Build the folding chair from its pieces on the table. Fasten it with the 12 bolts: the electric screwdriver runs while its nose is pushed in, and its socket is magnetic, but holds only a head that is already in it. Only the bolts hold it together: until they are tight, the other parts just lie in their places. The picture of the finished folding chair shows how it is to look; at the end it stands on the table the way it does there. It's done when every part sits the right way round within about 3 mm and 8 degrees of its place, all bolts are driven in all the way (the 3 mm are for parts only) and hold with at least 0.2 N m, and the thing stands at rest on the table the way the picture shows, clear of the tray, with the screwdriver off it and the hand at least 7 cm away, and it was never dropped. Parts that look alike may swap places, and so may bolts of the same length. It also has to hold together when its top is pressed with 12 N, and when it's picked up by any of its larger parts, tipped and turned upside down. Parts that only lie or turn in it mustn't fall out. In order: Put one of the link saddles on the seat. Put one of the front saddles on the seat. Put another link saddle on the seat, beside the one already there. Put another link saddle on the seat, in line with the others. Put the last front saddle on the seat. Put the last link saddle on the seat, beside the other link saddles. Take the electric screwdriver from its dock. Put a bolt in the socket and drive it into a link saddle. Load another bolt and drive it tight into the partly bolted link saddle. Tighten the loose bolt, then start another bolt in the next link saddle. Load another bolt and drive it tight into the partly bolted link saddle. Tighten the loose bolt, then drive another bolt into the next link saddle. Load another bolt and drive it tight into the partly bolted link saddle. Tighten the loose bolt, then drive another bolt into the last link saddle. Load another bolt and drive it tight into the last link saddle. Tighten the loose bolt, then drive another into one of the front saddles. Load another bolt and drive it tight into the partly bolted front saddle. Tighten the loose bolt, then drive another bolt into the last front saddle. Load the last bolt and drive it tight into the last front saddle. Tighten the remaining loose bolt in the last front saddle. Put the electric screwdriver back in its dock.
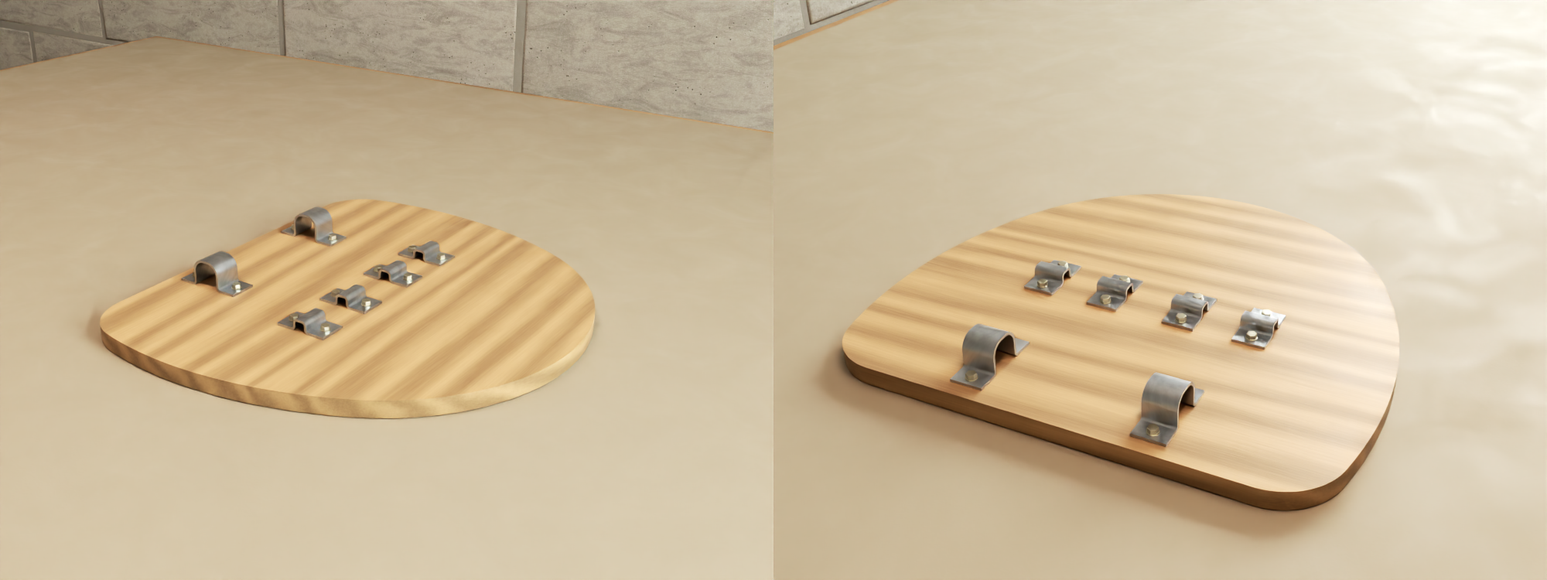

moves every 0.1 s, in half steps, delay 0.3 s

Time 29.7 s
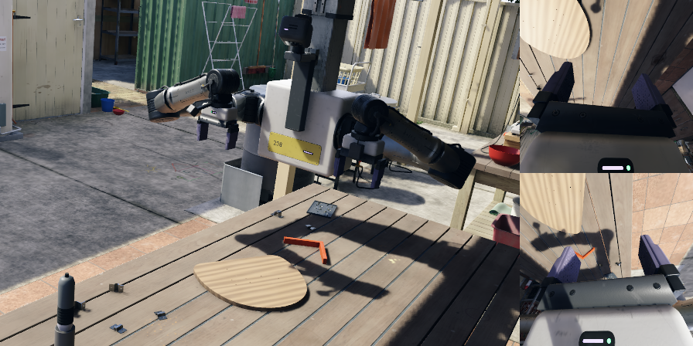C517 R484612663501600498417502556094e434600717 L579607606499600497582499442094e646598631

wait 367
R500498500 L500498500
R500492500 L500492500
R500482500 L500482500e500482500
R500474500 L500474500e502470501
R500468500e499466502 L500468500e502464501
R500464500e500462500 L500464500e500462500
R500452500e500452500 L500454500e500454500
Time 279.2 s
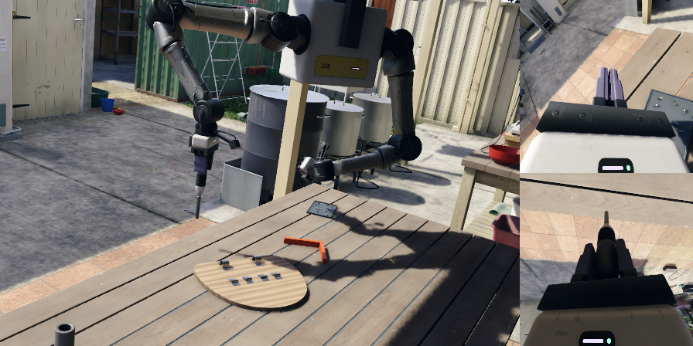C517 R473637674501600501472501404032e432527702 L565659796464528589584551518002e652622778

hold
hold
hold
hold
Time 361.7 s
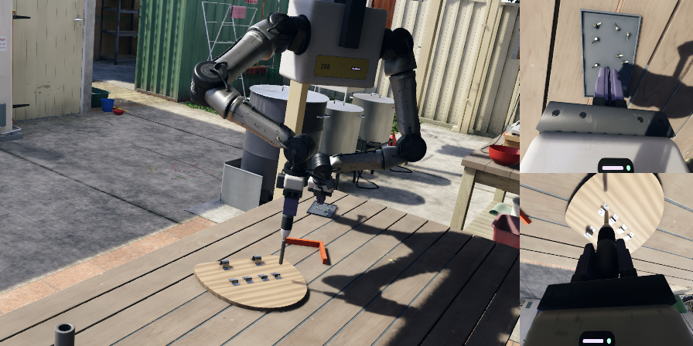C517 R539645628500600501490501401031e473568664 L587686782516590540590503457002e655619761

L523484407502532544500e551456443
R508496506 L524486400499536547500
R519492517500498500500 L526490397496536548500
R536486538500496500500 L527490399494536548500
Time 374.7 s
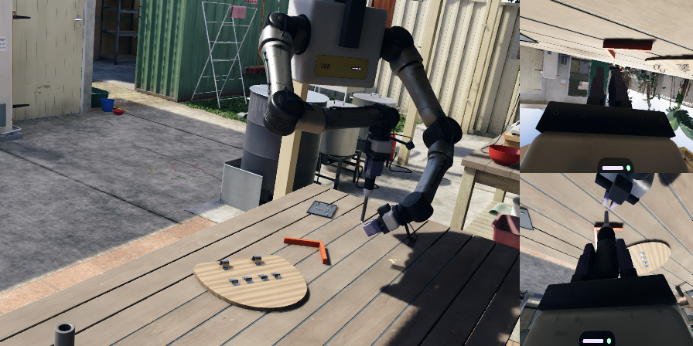C517 R603625683500600502521502402031e527581657 L613674681429563530459497409012e669597732

R421522439 L497514556460526502500
R417524434 L483516578452532504500
R416524436 L474518591446538504500
R417524437 L470518595445540503500e539504565
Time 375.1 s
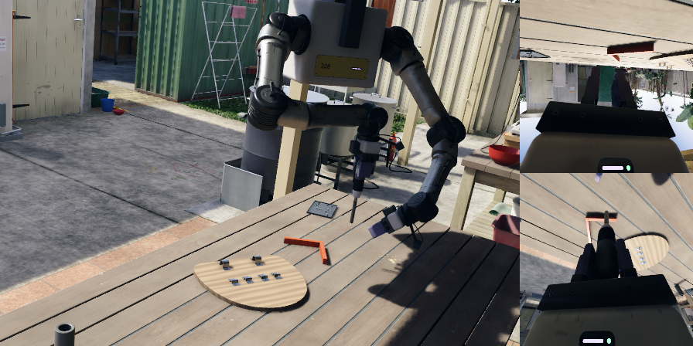C517 R589627673501600502521502402031e511578656 L616676687431568527448480417022e676597737

R417526437499500502500 L467518596446542501500
R417526434 L467518596446544499500
R415526433e429472514 L465516594447544497500
R414524432 L464514596448544495500
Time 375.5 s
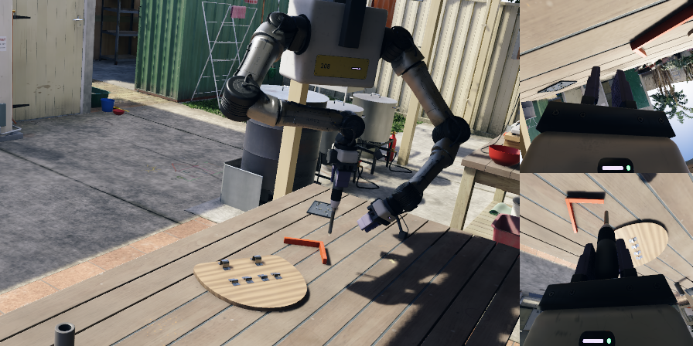C517 R571633659500600502521502402031e492574658 L609679706436575517429451450022e684598751

R415524433 L464512596449546494500
R417526437 L466512597449546491500
R422526440 L466510597450548490500
R429524445 L469508597451548488500
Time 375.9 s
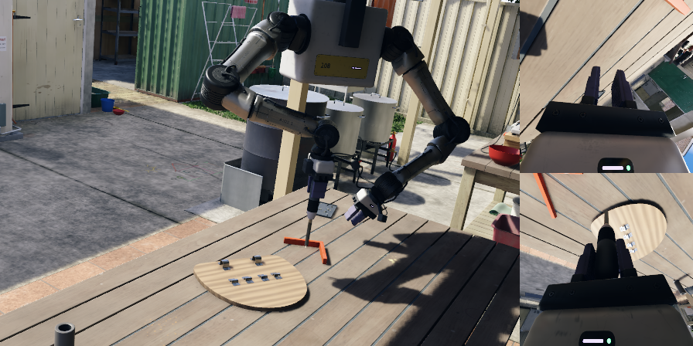C517 R553639645500600502521502402031e478569661 L601681727443582507418443498022e687600762

R447516457 L468506594454550485500
R465508473 L467506596453550482500
R484504488 L468510594455550480500
L471516594457548480500e472522569
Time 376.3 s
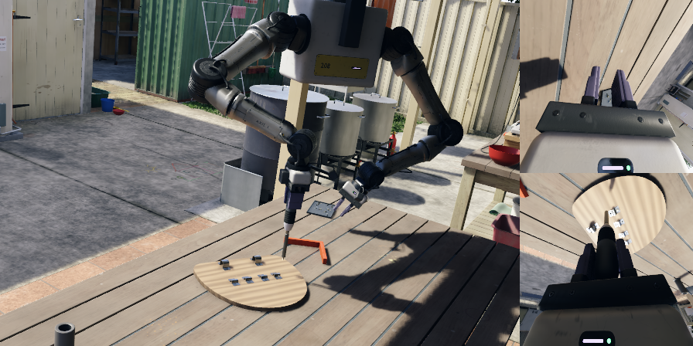C517 R538644634500600502521502402031e471566664 L593682749451587496421458546022e685604777

R500498500 L474520581463542482500
L479522567469536484500
L483518545479526489500
L489512527486516492500
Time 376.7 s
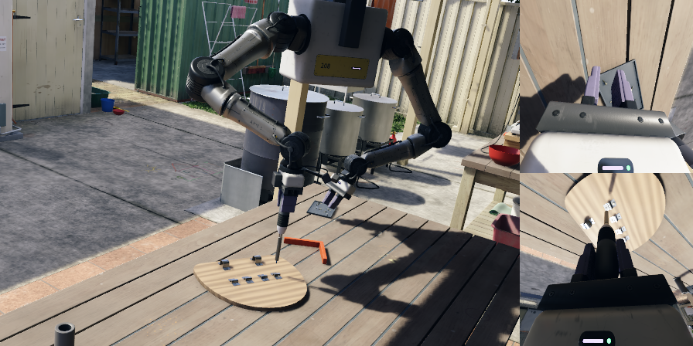C517 R536645632500600502521502402031e470566665 L587685770460590484440487579022e679609791

L496506512494508495500
hold
hold
hold
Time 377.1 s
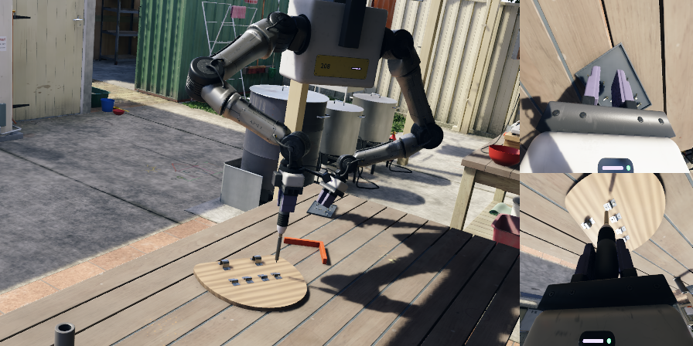C517 R536644632500600502521502402031e470566665 L584688777463590478451501587022e676611795

hold
hold
hold
hold
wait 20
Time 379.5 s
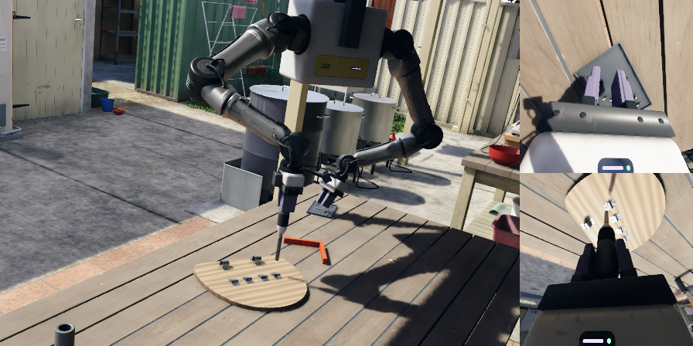C517 R536645632500600502521502402031e470566665 L584688777463590479451501587022e676611795

hold
R500500500 L501500498500500500494
R500506500
R500512500 L501504498
R500518500 L500506500
R500522500 L500508500500500500494
R500524500e507506498 L500510500
R498520499 L500510500
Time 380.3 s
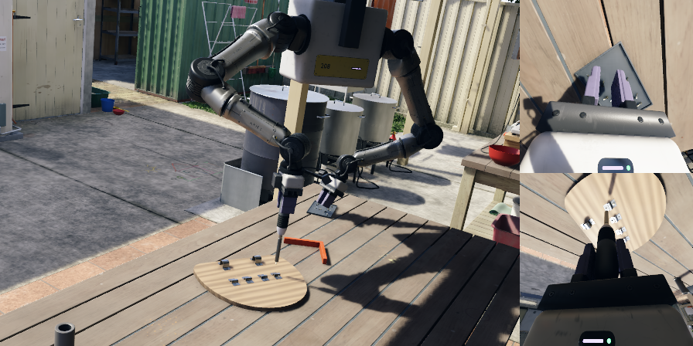C517 R536647632500600502521502402031e471567665 L584689777463590479451501587016e676611794

R498510499 L500510497
R498504499 L500512497
R498502499 L501512498
R498502499 L502508501500500500503
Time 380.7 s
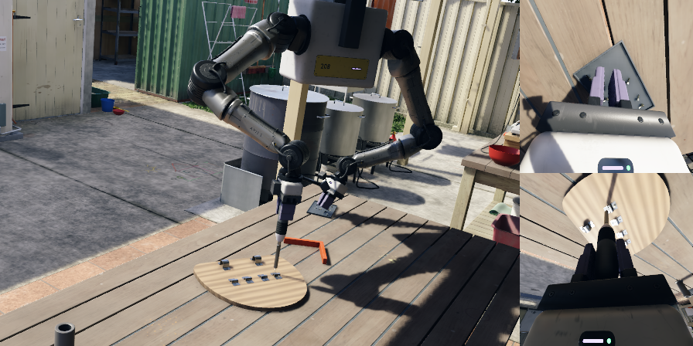C517 R536652632500600502521502402031e472569665 L584691777463590479451501587012e675612794

L500506500
R500500500
R501500498 L498502499
R501502498 L500502500500500500503
